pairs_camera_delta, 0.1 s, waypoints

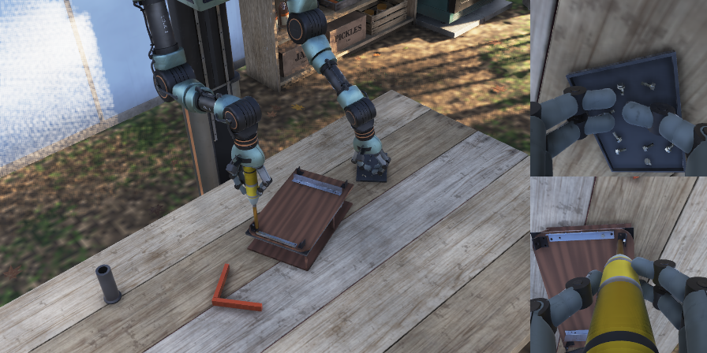R -34 32 1604, 9 78 63, -86 -25 44, 24, tips 0 -21 145, 12 19 146, -12 20 146. L 344 -17 1941, 26 74 62, -86 -11 50, 5, tips 0 12 129, 12 -10 130, -12 -10 131. Base. Camera 2012, -8 -77 -63

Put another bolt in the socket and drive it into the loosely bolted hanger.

R: position x=+1 y=+0 z=+0 grip=-14 thumb thumb_x=+0 thumb_y=+24 thumb_z=-11 index index_x=+0 index_y=-19 index_z=-7 middle middle_x=+0 middle_y=-20 middle_z=-8 | L: position x=+1 y=+11 z=+7 rotation rx=-0.1 ry=-0.1 rz=+0.0 grip=+1 thumb thumb_x=+0 thumb_y=+0 thumb_z=+0 index index_x=+0 index_y=+0 index_z=+0 middle middle_x=+0 middle_y=-1 middle_z=-1 | base forward=-1 left=+0 turn_left=+0.0
